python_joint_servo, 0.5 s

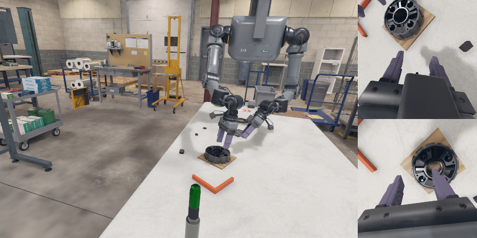R joints 30 3 -16 62 -46 -87 -58, 568 -166 116, 7 -14 -99, -89 -45 0, 60. L joints 0 7 -28 93 -36 -45 -29, 421 -46 104, 33 -56 -76, -92 -3 -38, 56. Torso joints 558. Base. Camera 1465 -240 549, -93 -16 -34, -18 98 4
right.servo_j([0.523, 0.058, -0.273, 1.076, -0.809, -1.521, -1.014])
right.gripper.move(0.060)
left.servo_j([-0.003, 0.117, -0.488, 1.616, -0.631, -0.790, -0.514])
left.gripper.move(0.056)
torso.move(0.558)
base.move(0.000, 0.000, 0.000)

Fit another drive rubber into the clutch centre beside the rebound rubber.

left.servo_j([0.072, 0.128, -0.730, 1.668, -0.540, -1.106, -0.609])
